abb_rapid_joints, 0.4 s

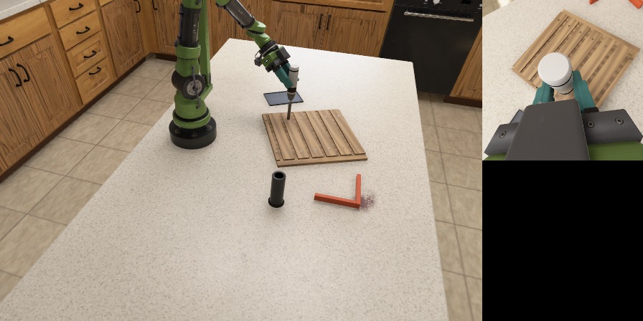R joints -51 4 6 131 -81 62 105, 310 186 175, 70 -24 -68, -33 -94 0, 33. Camera 465 -930 772, -22 72 -66, 95 30 1
MoveAbsJ [-50.8,4.1,5.8,131.4,-81.1,61.9,104.5], vmax, fine, tool0;
g_MoveTo 32.7;

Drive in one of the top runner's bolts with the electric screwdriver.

MoveAbsJ [-50.6,4.3,5.7,131.6,-80.6,61.1,104.7], vmax, fine, tool0;
g_MoveTo 23.3;
